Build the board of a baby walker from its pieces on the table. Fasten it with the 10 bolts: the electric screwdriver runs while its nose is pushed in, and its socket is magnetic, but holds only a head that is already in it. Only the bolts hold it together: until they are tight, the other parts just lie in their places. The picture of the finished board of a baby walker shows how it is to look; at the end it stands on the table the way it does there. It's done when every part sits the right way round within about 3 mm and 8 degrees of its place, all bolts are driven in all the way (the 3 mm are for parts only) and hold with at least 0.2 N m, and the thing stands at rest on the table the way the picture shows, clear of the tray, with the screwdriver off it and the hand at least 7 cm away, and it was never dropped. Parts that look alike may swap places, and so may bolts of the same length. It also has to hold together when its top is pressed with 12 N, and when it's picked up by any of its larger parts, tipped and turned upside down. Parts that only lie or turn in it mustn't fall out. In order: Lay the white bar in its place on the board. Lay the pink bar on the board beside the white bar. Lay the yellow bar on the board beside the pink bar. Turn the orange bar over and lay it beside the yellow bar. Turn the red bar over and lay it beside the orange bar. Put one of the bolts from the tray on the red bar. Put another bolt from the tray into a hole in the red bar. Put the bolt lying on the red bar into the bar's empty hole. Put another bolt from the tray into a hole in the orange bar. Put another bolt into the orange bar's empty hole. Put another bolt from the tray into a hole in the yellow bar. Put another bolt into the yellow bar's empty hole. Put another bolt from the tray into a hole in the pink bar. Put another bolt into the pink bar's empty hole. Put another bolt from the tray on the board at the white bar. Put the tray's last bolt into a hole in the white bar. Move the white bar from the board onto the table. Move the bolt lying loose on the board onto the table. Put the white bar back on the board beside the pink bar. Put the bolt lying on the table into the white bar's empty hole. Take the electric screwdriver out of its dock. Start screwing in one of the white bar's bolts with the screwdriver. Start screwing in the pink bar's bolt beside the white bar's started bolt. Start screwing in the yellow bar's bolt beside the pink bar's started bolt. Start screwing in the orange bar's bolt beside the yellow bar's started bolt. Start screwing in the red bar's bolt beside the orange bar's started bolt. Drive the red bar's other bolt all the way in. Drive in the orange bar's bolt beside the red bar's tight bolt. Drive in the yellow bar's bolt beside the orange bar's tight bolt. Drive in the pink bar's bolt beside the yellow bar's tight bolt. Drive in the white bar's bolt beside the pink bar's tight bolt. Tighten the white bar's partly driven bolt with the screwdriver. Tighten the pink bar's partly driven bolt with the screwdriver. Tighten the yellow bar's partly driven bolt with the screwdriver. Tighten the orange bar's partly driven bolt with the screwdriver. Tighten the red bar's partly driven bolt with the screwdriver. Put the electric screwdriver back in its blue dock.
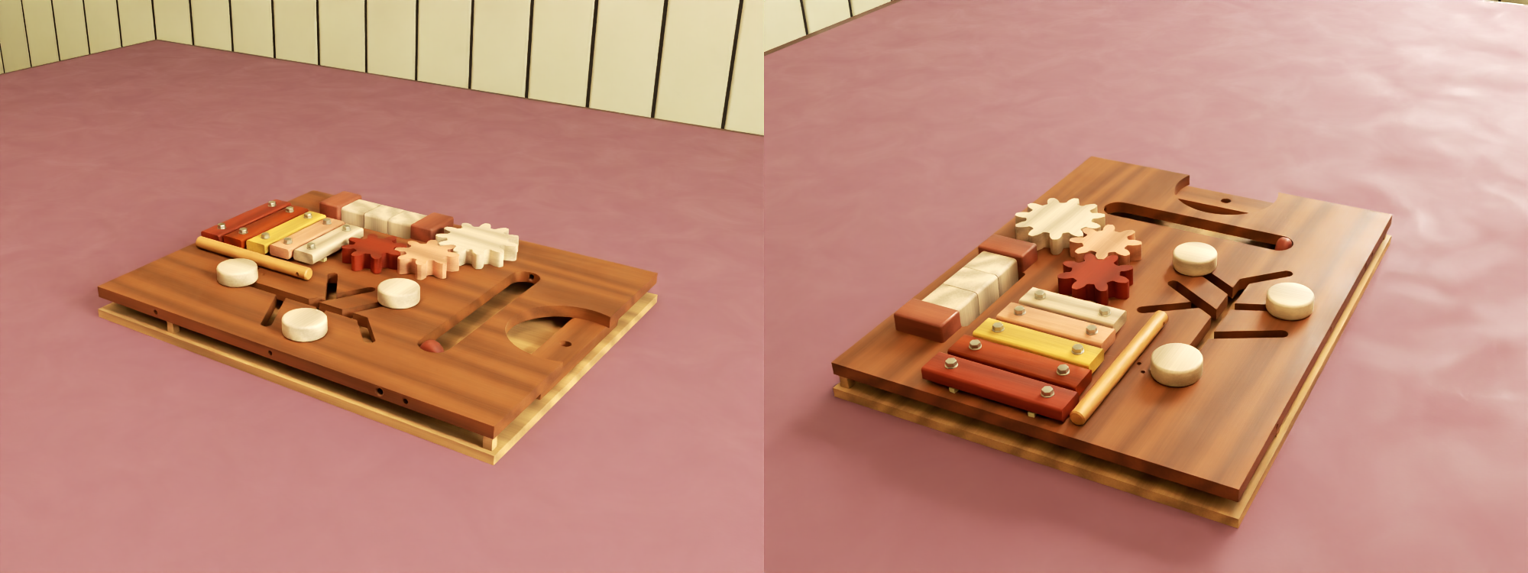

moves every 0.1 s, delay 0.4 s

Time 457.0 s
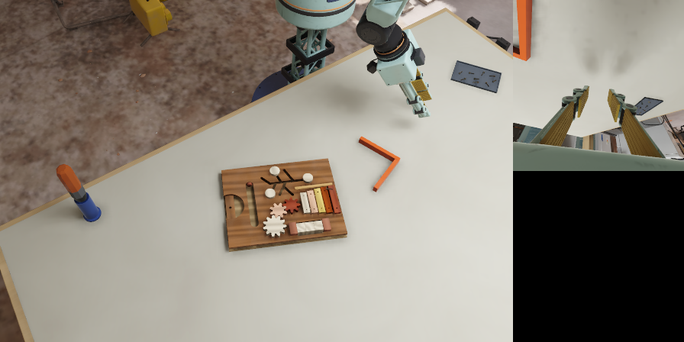C556 R622754487559581495523490597050e579572459

R540503543495498481500
R540503543495498481500
R540504542495499482500
R540506540495499484500
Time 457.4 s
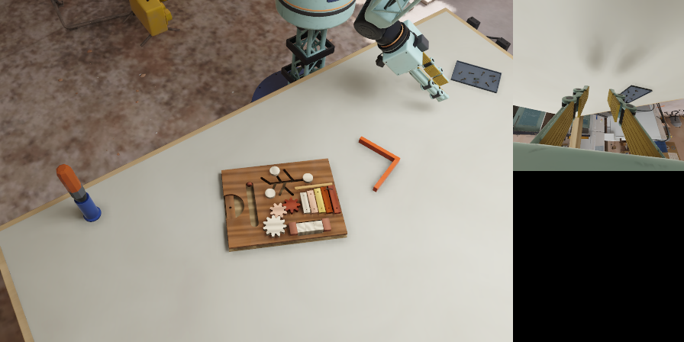C556 R639755504574567492518493598050e590595454

R538508537496500487500
R534509534497500490500
R527513528499500493500
R520516521500500495500
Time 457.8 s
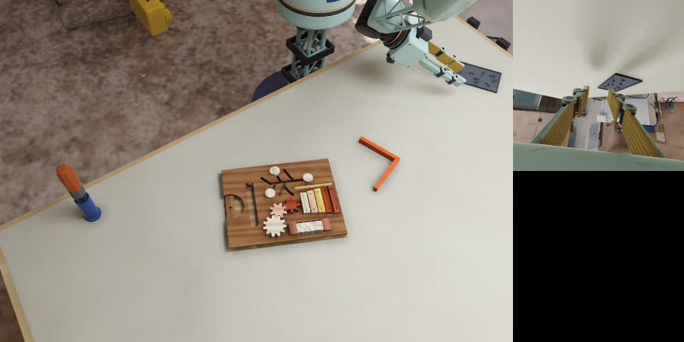C556 R655757520586550489514497599050e610626455

R510516511
R503514504
R500508501
hold
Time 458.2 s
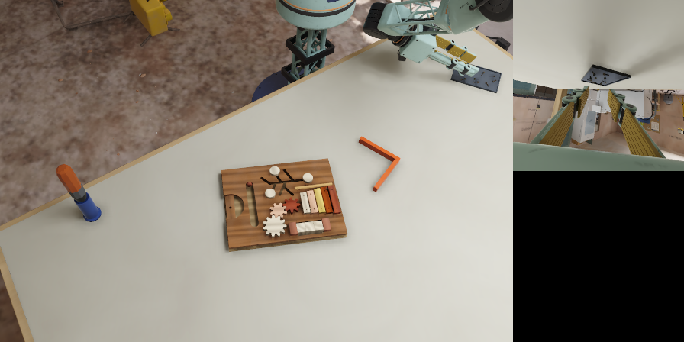C556 R669761533591539489512500599050e636647468

hold
hold
R500500500
hold
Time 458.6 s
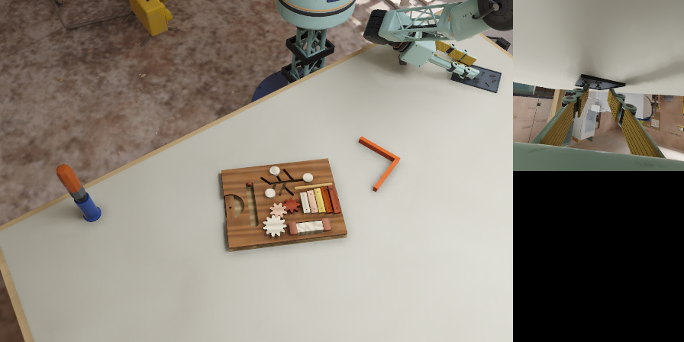C556 R671767536592537488513500599050e641656472

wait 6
R500500500500500500463
hold
hold
hold
hold
hold
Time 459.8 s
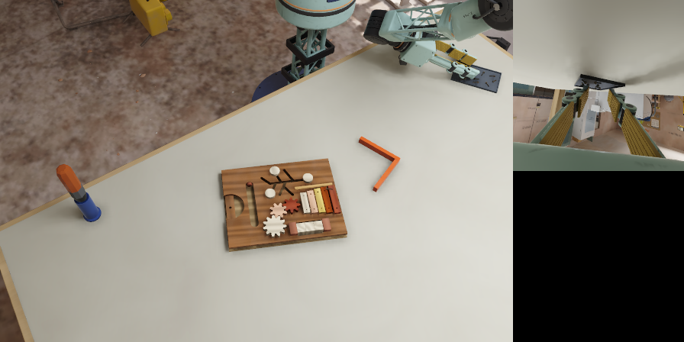C556 R671767536592537488513500599050e641655472

hold
R500501499
R500502499
R500504498
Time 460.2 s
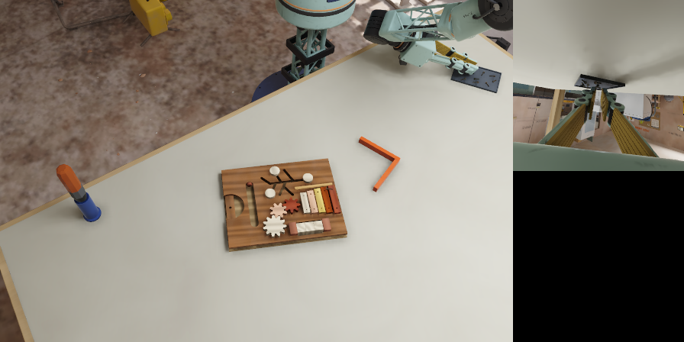C556 R671767536592537488513500599013e641655472

R500504498
R499504498
hold
R499502499
R500501499500500500487
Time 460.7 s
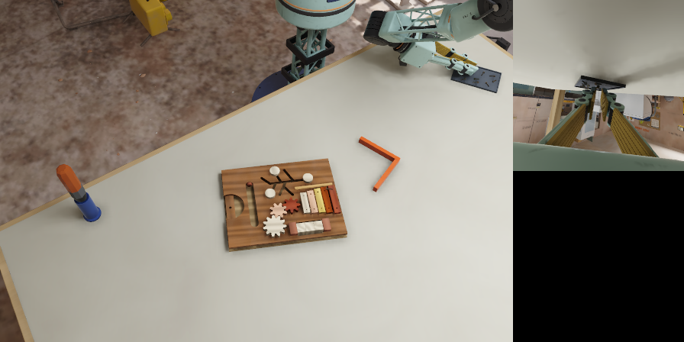C556 R672768536592537488513500599013e641656472

hold
R500501499
hold
hold
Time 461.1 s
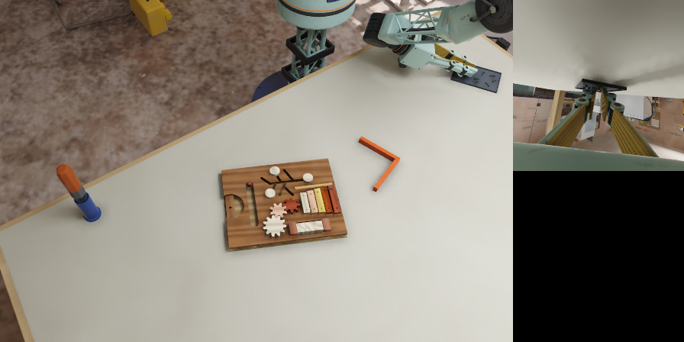C556 R671769535592536488513500599013e640657471

hold
hold
hold
hold
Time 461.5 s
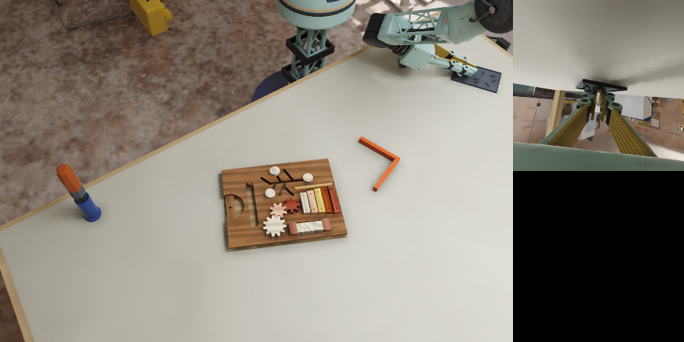C556 R671769535593536488512500599006e639657471

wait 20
R499494500
R499485499
R493475492504503500500
R485469483508505498500
R477472476512506495500
R474481473514506492500
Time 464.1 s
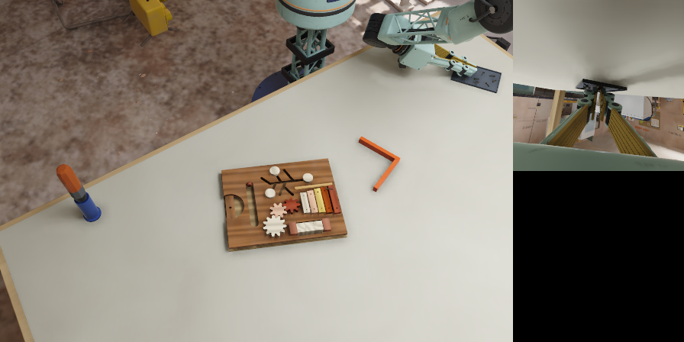C556 R671769535592536488512500599006e639656471

R474490472515505490500
R474495473515503489500
R474497473515501488500
R474498471514499488500
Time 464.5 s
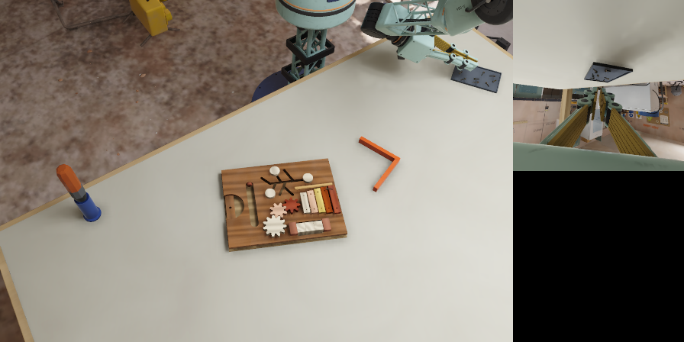C556 R666757529592537485520490598006e629645464

R472499468513496489500
R469500466511493490500
R467501464509490492500
R466501461505486496500
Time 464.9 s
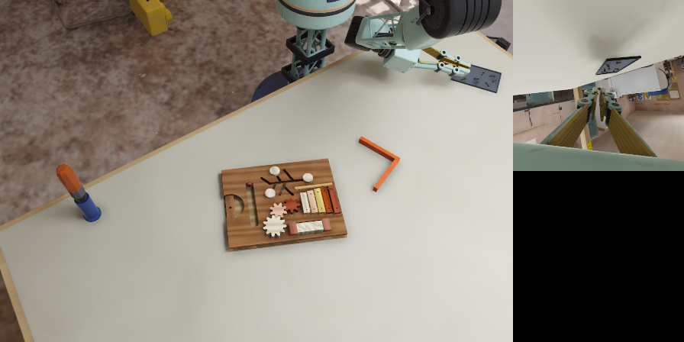C556 R655754518595526485523467591006e597646451

R466501460502483500500
R467500460499481504500
R470499463497482508500
R474499467496483511500
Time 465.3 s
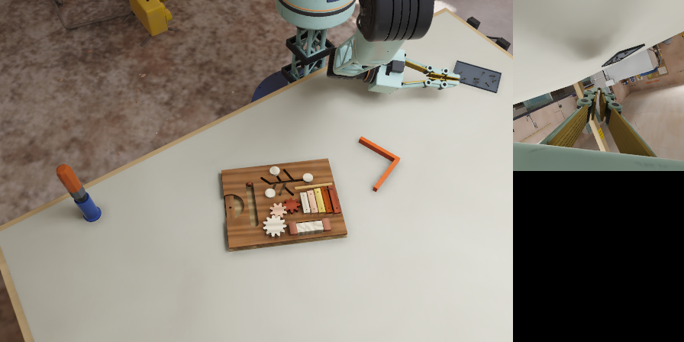C556 R643754505599512496510450586006e564643445

R477498470495484512500
R479497472495485513500
R480496473495485514500
R481496475494486515500
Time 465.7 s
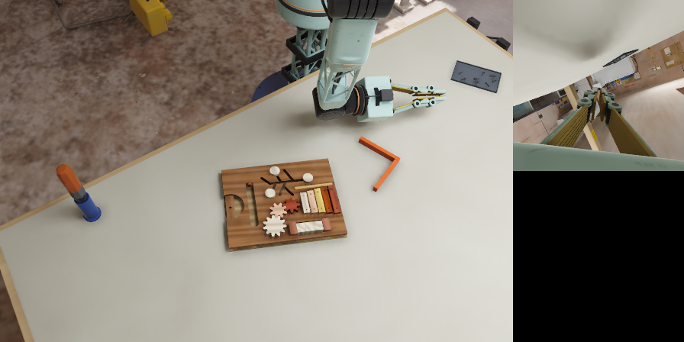C556 R630754489597513521489449585006e547626445

R483497475494487516500
R483497475494488517500
R483497476494488517500
R483497476494489517500
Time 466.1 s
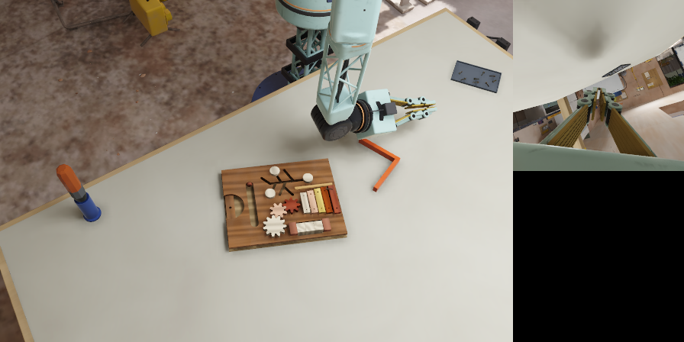C556 R620752477587530539479451585006e547608447

R483496477493490518500
R483497478493491518500
R482497478493491519500
R482498477492492519500
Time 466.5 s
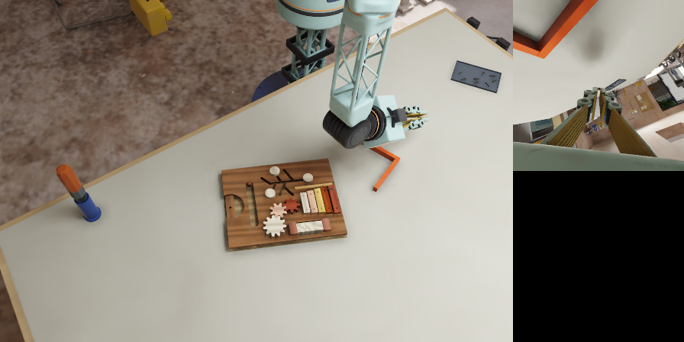C556 R612751467571550549475452584006e553593450

R482498476491492519500
R480499475491493519500
R479500475491494519500
R479500475490495519500
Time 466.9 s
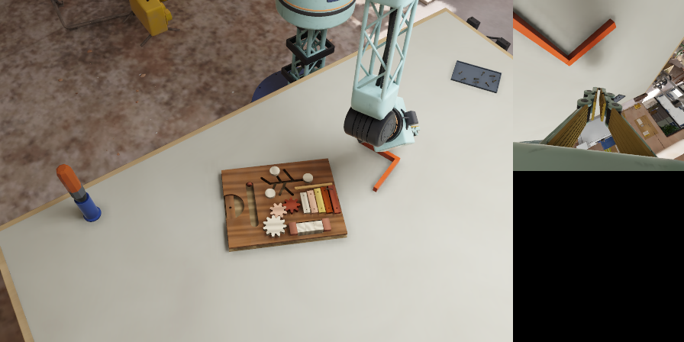C556 R605749457551569552476454585006e560580454

R479499474489495519500
R478499473487495519500
R476500472487496518500
R474499471486497517500
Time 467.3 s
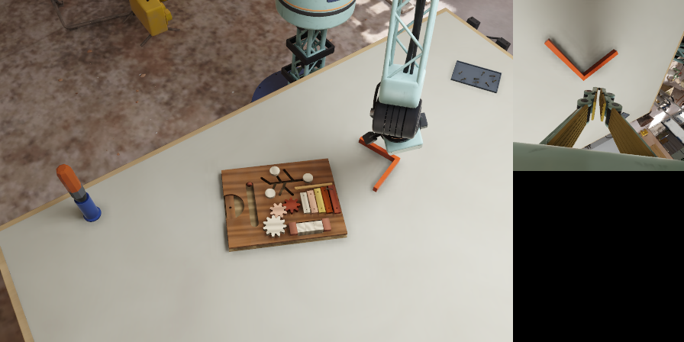C556 R596748447529584547480458588006e567571458

R473499469485498516500
R470499467483499515500
R466500464482499514500
R464501462483500511500
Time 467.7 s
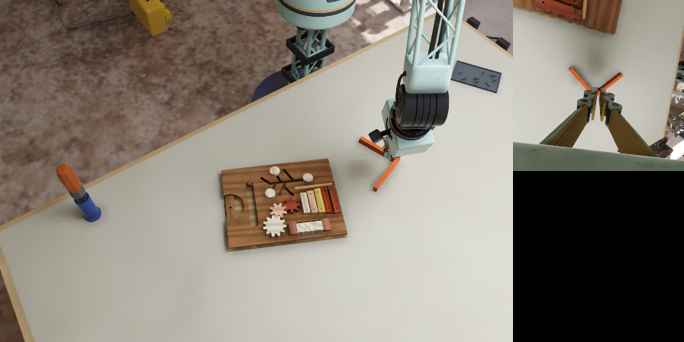C556 R588748437509593536484466593006e574564462

R465504462485502508500
R466508465488503505500
R469512468490503503500
R476516474493503502500
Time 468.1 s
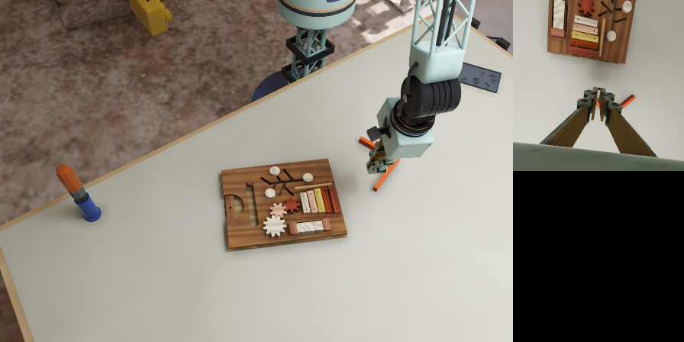C556 R574747422489598514489485598006e575560465

R484519482
R492519492
R497516497
R500510501499500501500
